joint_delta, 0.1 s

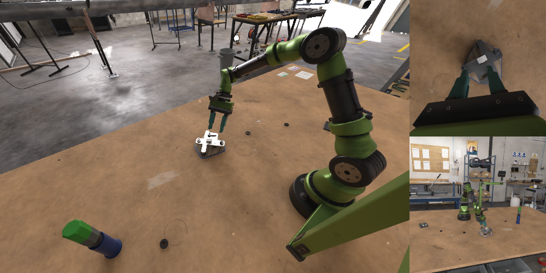R joints 6 38 11 89 -3 81 32, 429 107 97, -22 42 -88, 88 48 1, 42. Camera 46 452 550, 57 -42 -70, -59 -80 0

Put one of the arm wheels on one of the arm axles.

R549458475573539457505500
